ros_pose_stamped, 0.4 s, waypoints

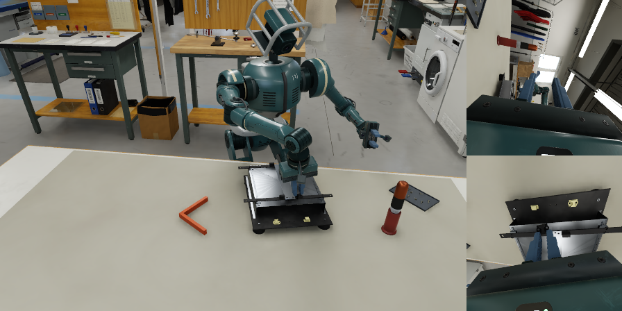R 620 -194 136, -9 14 -99, -19 -97 -12, 12. L 464 254 148, 84 -48 26, -22 14 97, 33. Base. Camera 1363 -692 822, -80 29 -53, 36 93 -2
right_pose: {position: {x: 0.6199, y: -0.1939, z: 0.1359}, orientation: {x: -0.992, y: 0.091, z: 0.049, w: 0.066}}
right_gripper: {position: 0.0116}
left_pose: {position: {x: 0.4644, y: 0.2535, z: 0.1477}, orientation: {x: 0.526, y: 0.305, z: 0.395, w: 0.689}}
left_gripper: {position: 0.0328}
base: {forward: 0.0000, left: 0.0000, turn_left: 0.000}

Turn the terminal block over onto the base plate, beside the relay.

right_pose: {position: {x: 0.6298, y: -0.2138, z: 0.0747}, orientation: {x: -0.990, y: 0.141, z: 0.004, w: 0.003}}
right_gripper: {position: 0.0085}
left_pose: {position: {x: 0.4645, y: 0.2535, z: 0.1478}, orientation: {x: 0.526, y: 0.305, z: 0.395, w: 0.689}}
base: {forward: -0.0001, left: 0.0003, turn_left: 0.000}
